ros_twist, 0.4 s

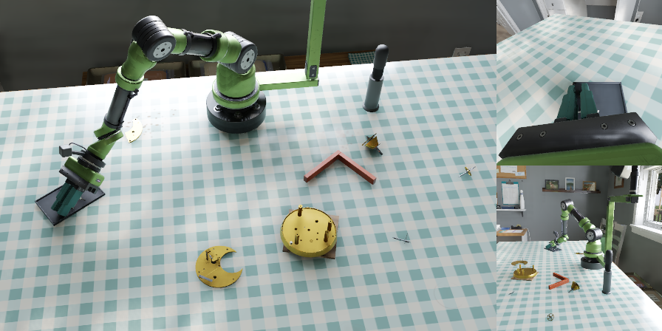R 306 -465 781, 63 -60 -49, -69 -72 0, 12. Camera 1229 -98 1974, -64 7 -76, 11 99 0

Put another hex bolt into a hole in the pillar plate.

twist: {linear: {x: -0.002, y: 0.001, z: 0.003}, angular: {x: 0.00, y: 0.00, z: 0.00}}
gripper: {position: 0.000}
